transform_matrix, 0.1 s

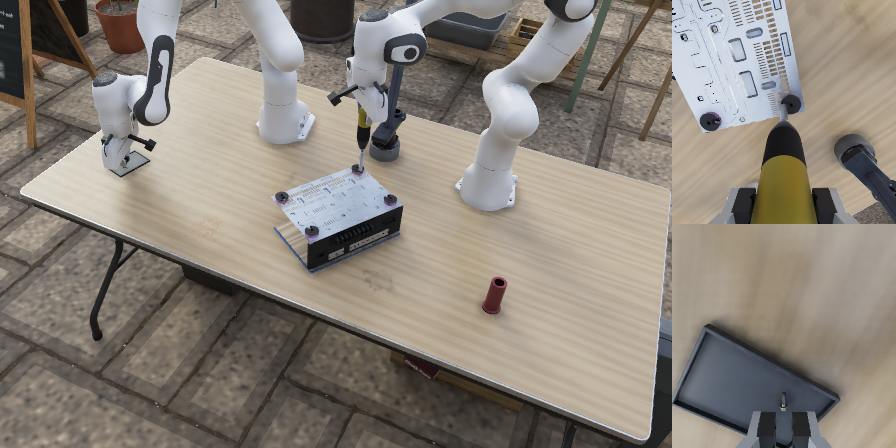R 469 -684 37, -1 1 -100, 95 32 0, 10. L 267 18 306, 0 0 -100, -71 -71 0, 37. Camera 1611 505 1215, -68 -28 -68, -42 91 5
right matrix: -0.316 0.949 -0.007 0.469 0.949 0.316 0.006 -0.684 0.008 -0.005 -1.000 0.037; gripper: 0.010
left matrix: 0.707 -0.707 -0.001 0.267 -0.707 -0.707 0.003 0.018 -0.003 -0.002 -1.000 0.306; gripper: 0.037

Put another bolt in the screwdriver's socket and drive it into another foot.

left matrix: 0.707 -0.707 -0.001 0.267 -0.707 -0.707 0.003 0.018 -0.003 -0.002 -1.000 0.305; gripper: 0.000
